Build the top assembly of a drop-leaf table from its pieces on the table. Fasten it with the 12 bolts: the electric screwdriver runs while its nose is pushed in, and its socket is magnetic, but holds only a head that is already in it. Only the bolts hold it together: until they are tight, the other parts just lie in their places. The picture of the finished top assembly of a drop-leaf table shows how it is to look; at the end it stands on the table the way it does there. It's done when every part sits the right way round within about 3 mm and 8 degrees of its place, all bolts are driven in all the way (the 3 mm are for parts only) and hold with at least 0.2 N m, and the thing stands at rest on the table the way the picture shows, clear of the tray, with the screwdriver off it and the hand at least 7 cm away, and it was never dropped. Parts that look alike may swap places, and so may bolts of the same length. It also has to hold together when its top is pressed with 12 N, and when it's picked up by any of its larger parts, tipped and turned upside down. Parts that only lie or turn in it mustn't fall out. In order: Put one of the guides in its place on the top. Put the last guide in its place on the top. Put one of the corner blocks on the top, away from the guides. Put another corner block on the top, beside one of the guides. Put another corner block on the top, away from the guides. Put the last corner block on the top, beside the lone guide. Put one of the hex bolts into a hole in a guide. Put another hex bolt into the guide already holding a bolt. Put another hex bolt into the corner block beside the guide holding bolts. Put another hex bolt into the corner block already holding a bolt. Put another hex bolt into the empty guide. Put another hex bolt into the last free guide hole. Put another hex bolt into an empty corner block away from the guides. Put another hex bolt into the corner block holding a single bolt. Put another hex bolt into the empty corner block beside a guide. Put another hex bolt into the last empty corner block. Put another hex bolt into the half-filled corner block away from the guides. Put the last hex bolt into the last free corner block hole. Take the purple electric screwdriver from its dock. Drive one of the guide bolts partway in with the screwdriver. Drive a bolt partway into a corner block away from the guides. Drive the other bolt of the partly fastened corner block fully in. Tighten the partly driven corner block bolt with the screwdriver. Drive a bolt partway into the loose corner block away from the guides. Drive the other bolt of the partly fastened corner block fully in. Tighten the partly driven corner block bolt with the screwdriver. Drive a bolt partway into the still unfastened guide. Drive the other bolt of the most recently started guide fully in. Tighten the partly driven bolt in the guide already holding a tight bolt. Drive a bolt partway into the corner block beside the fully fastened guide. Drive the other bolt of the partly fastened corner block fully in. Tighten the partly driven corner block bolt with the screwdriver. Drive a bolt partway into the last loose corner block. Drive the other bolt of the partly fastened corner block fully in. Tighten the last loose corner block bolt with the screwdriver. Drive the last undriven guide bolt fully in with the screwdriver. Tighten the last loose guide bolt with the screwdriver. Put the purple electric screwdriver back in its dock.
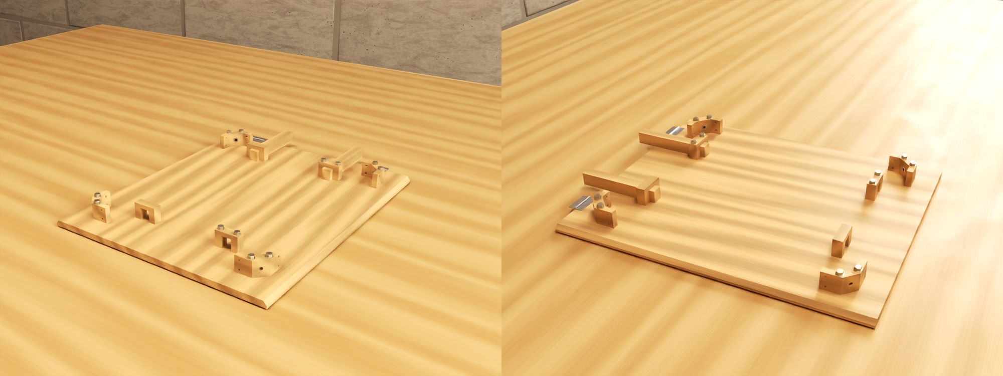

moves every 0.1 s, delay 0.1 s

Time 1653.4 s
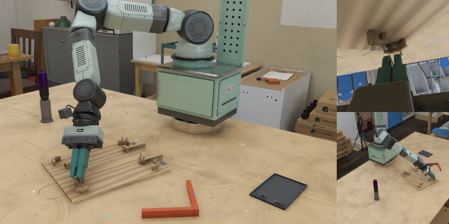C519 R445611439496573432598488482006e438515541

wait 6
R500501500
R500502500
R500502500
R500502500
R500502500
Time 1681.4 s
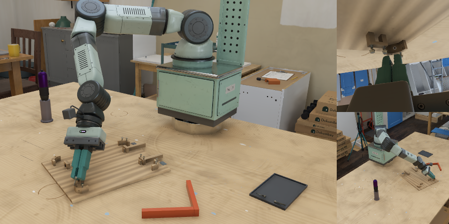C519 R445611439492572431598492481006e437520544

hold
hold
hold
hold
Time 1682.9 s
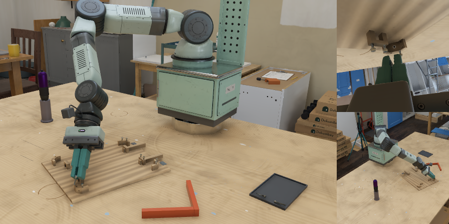C519 R445611439495571430598491484006e436520545

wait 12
R500501500
hold
R500502500
R500502500
R500502500
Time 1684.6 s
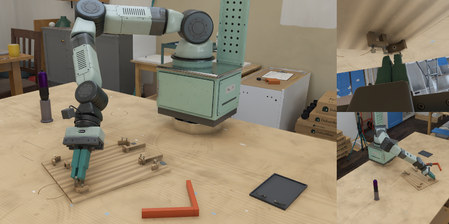C519 R445612439495571430598491484006e436520545

R500502500
R500503500
hold
hold
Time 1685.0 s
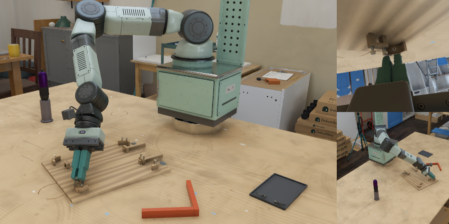C519 R445612439495570429598491484006e436521545

hold
hold
hold
hold
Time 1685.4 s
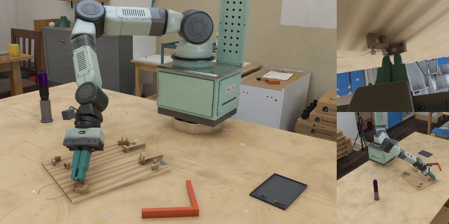C519 R445612439495570429598491484006e436522545

hold
hold
hold
hold
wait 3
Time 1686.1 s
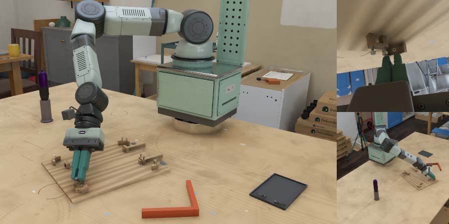C519 R445612439495570429598491484006e436522545

hold
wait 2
R500501501
R500500501
R500498501
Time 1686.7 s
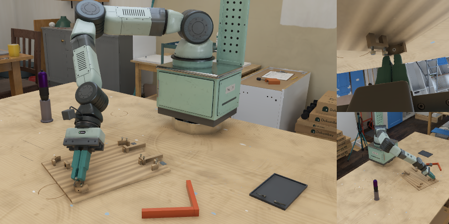C519 R445612439495570429598491484006e436522545

hold
R500498500
hold
hold
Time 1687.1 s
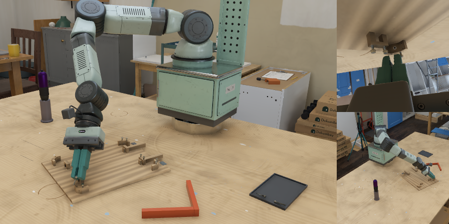C519 R445611439495571430598491484006e436520545

hold
hold
hold
hold
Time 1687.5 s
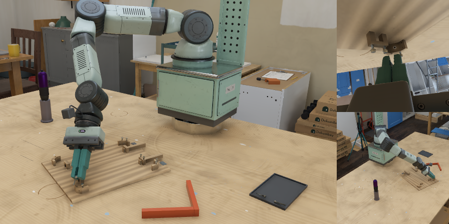C519 R445611439495571430598491484006e436520545

hold
hold
hold
hold
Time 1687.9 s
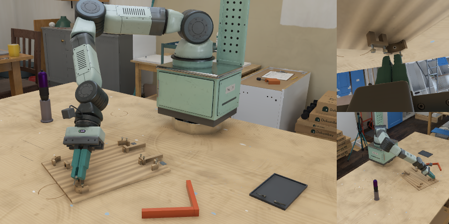C519 R445611439495571430598491484006e436520545

R500499500
hold
hold
hold
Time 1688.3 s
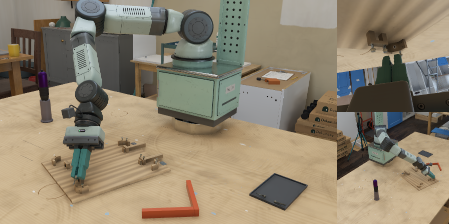C519 R445611439495571430598491484006e436520545

hold
hold
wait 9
R500497500
R500493500
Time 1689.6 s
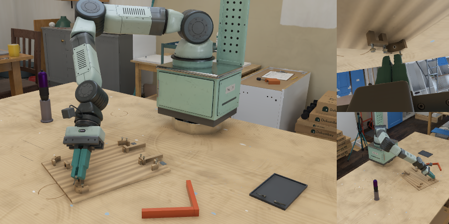C519 R445611439495571430598491484006e436520545

R501490505
R502491513502501499500e498491512
R502494519502502499500
R503497519502502499500e498493514
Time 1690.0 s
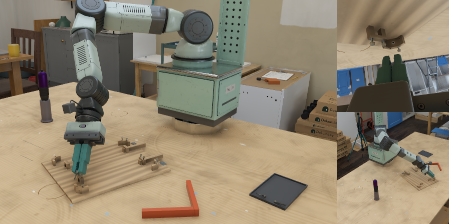C519 R446608442495571430598491484006e436517547

R503499516502502500500
R502500510
R500500506
hold
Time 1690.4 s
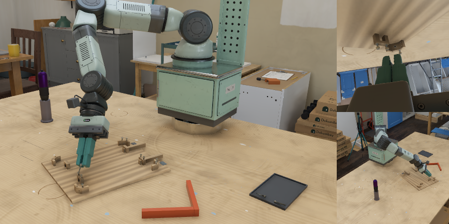C519 R447607448493573432598491481006e436515552

hold
hold
hold
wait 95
R500500497
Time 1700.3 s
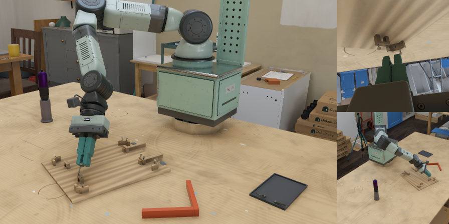C519 R447607449493573432598491481006e435515552

R500500493
R499500486
R498501479
R498504478
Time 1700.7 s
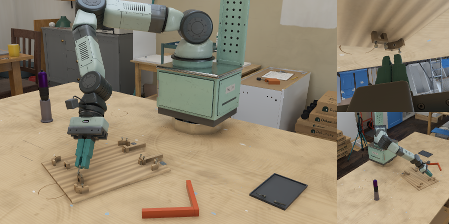C519 R446607445494573432598491481006e436515549

R498508486
R499509493
R499506497
R500504499
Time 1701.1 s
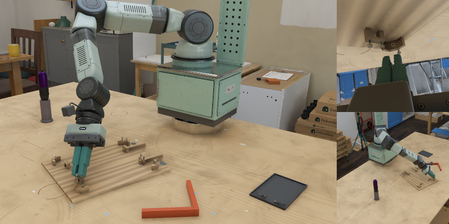C519 R446610439493573432598491481006e437517543

hold
R500501501
hold
hold
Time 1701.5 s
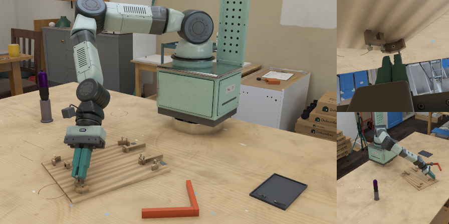C519 R446611439493573432598491481006e437518543

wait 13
R500500499501500500500
R500500499502500500500
hold
hold
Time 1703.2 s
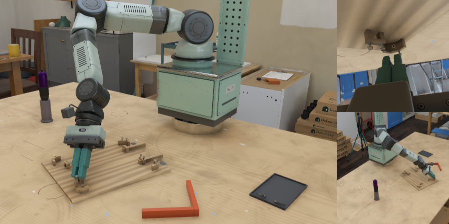C519 R446611439493574433598491481006e438516541

R500500500
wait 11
R500501500
hold
R500502500
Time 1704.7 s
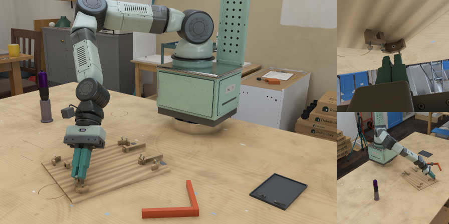C519 R446611439493574434598491481006e438516541

R500502500
R500503500
hold
R500502500
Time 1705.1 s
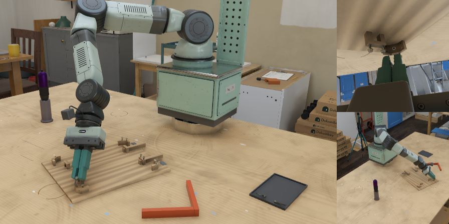C519 R446612439493574434598491481006e438517541

R500502500
R500502500
R500502500
R500502500
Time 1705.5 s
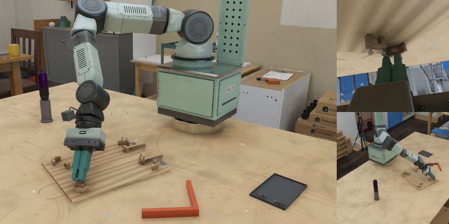C519 R446613439493574434598491481006e438518541

R500502500
R500502500
R500502500
hold
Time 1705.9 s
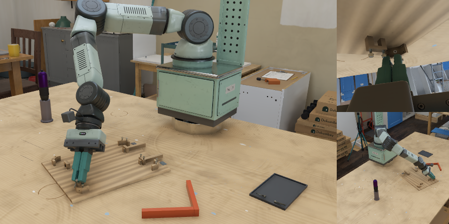C519 R446613439493574434598491481006e438519541

hold
hold
hold
hold
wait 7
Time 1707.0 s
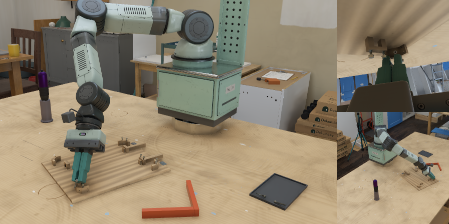C519 R446614439493574434598491481006e438519541

hold
R500500499499500500500
R499500499
R499500499499501499500
hold
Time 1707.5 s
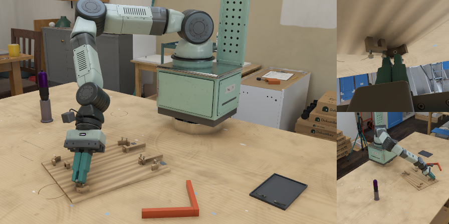C519 R446614439493574433598491481006e437520541

R500500500499500500515
R500500500500500500505
R500501500500500500500
R500500500
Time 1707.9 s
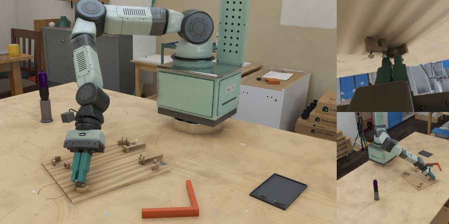C519 R446614439494573432598490480012e437521542

hold
hold
hold
hold
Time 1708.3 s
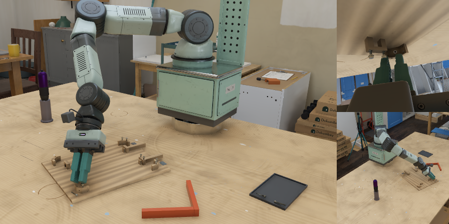C519 R446614439493573432598491480011e437521542

hold
hold
hold
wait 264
R500494500
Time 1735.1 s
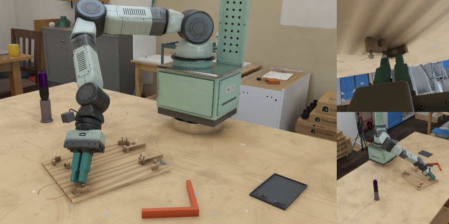C519 R446614439493573432598491480011e437521542

R500486500500500500522
R500486500501496500500
R500494500503491500500
R499500500505486500500
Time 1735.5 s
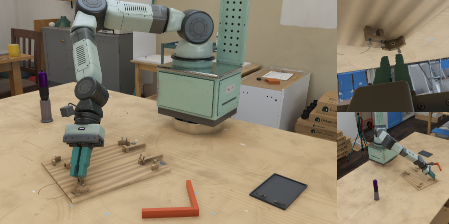C519 R446609439496574433598491484017e438516541

R498501500506483500500
R497500500506482501500
R497500499506480501500
R497500499507478502500
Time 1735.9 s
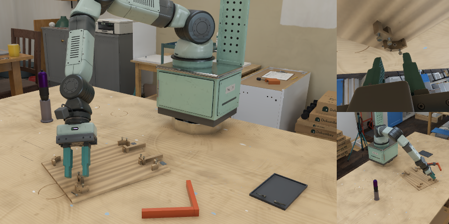C519 R445610439510579440599492506033e446502528

R497500499508475503500
R497500500509473504500
R497501500509471504500
R497501499508469506500
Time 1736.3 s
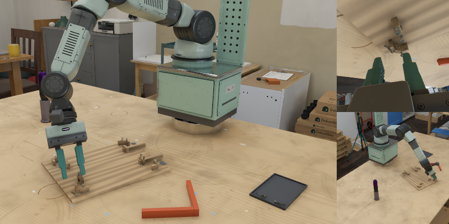C519 R443610439526586456591493541033e457498512

R497502498508469507500
R498502497507470507500
R498502497506470508500
R497501497505469509500
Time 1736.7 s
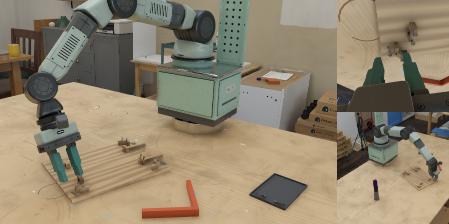C519 R442610438532592479566494575033e463506502

R497501496504470509500
R498501496503470509500
R498501496502470510500
R499501495501469510500
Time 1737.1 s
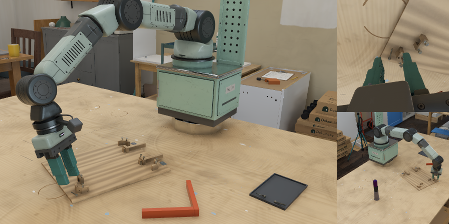C519 R441610436525597497528496596033e467513496

R499501495500469510500
R499501496499470510500
R500500496498471510500
R501500496497472509500
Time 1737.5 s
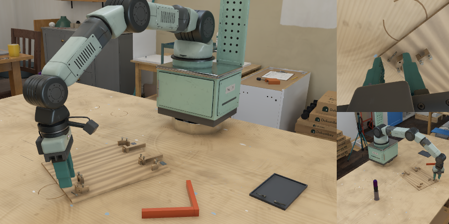C519 R440611434511599504485497599033e473513492

R501500496496473508500
R501501496496476507500
R501500496496478506500
R501500497496480505500
